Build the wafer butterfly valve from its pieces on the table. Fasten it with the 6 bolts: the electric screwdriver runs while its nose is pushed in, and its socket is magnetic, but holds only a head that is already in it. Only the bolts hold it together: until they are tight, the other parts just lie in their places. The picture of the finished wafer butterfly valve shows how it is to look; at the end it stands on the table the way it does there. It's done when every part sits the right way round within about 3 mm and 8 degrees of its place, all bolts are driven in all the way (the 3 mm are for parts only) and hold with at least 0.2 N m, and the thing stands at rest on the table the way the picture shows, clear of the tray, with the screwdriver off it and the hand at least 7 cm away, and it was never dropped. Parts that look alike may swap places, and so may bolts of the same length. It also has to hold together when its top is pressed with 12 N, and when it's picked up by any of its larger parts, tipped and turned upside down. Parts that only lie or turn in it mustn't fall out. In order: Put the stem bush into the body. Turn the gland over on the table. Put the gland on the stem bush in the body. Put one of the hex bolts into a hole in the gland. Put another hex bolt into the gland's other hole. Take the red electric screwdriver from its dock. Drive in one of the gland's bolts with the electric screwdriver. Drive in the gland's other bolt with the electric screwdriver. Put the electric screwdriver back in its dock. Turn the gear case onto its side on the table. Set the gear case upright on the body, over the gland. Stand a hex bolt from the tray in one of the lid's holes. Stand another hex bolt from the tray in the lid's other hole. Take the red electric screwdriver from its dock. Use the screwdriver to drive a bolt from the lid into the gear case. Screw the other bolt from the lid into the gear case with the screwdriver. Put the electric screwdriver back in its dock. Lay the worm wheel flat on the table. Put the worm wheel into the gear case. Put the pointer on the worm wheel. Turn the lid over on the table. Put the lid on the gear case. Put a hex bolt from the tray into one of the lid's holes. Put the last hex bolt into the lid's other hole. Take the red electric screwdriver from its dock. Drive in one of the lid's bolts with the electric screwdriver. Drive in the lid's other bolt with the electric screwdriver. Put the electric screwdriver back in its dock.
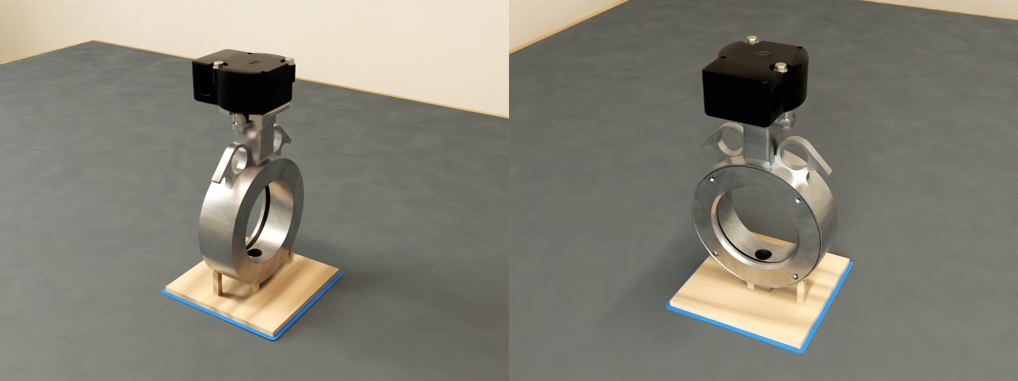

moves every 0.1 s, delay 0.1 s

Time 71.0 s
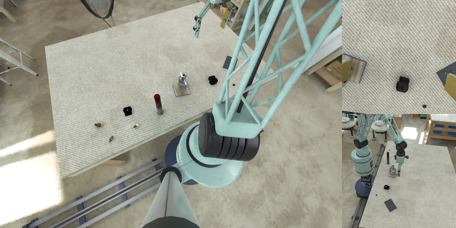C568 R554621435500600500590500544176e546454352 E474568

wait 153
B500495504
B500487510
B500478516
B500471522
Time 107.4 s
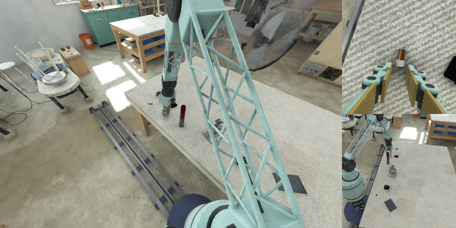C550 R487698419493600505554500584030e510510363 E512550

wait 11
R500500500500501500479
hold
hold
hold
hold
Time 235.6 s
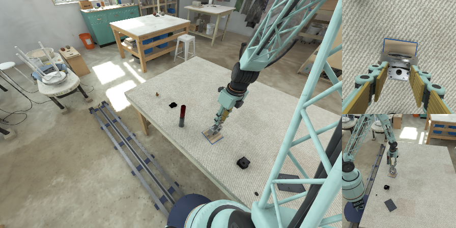C550 R578656370500600500586499550046e568464322 E512550

hold
hold
R501501499
hold
hold
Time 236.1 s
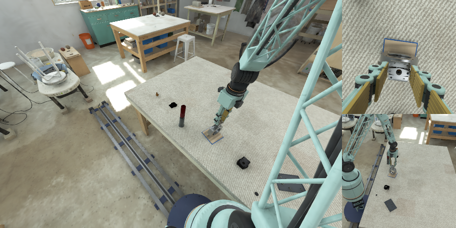C550 R578656370501600500586499550046e568464322 E512550

R500500501
hold
R499500501
hold
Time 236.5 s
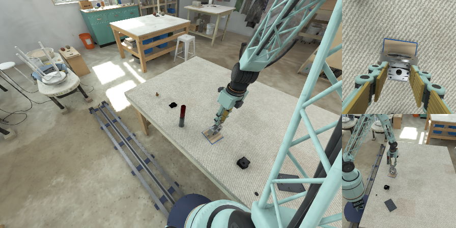C550 R578656370500600500586500550046e568464322 E512550

R500501500
hold
hold
hold
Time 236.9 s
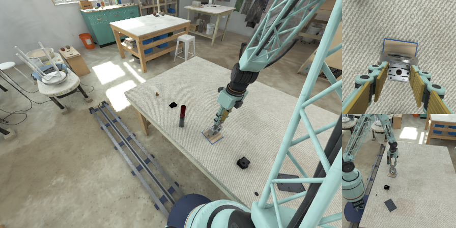C550 R578656370501600500586499550046e568464323 E512550

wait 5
R501501500
R502502500
hold
R501501501
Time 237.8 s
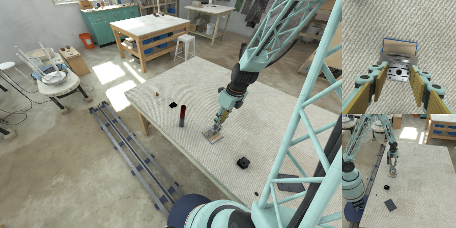C550 R578657370500600500586500550046e568465323 E512550

hold
R500501500
R500501500
R500502500
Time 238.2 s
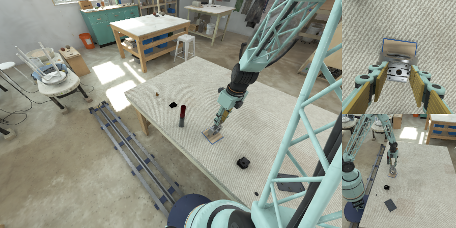C550 R578657370500600500586500550046e568465324 E512550

R500502500
hold
hold
hold
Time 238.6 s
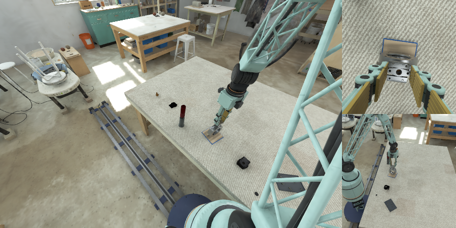C550 R578657370500600500586500550046e569465324 E512550

hold
hold
hold
hold
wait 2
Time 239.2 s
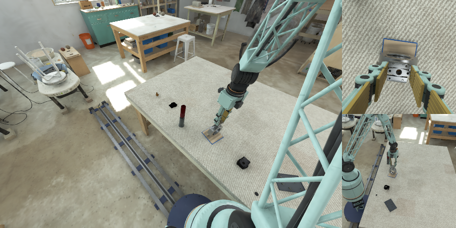C550 R578657370500600500586500550046e569465324 E512550

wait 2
R499501499
hold
R499502499
hold
R499501499
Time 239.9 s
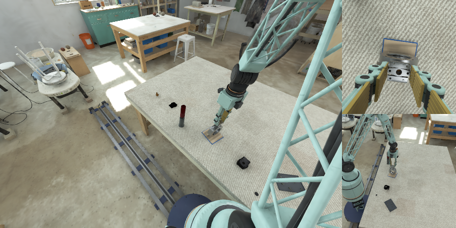C550 R578658370501600500586499550046e568465324 E512550

hold
R499501499
hold
hold
R500501500
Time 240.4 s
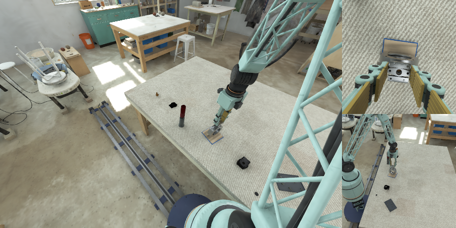C550 R578658370501600501586499550046e568465324 E512550

hold
hold
R500501500
R500502500
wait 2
R500502500500500501500
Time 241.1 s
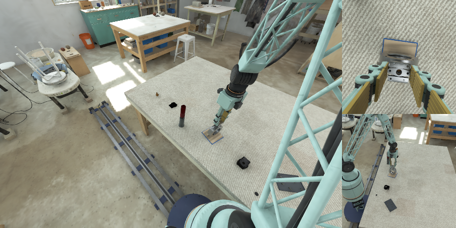C550 R578658370501600500586499550046e568465324 E512550

hold
hold
hold
hold
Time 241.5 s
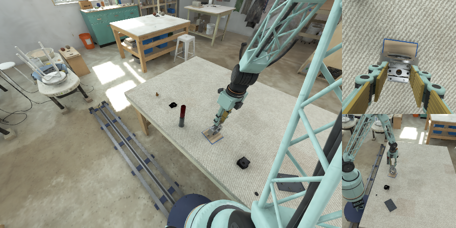C550 R578658370500600501586500550046e569465324 E512550

hold
R500502500500500500515
hold
hold
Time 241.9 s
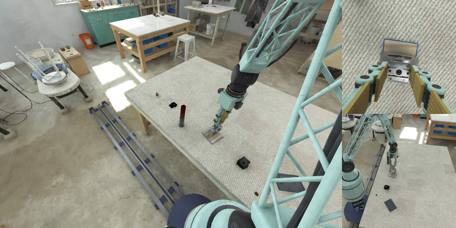C550 R578658370500600500586500550046e569465324 E512550

hold
hold
hold
hold
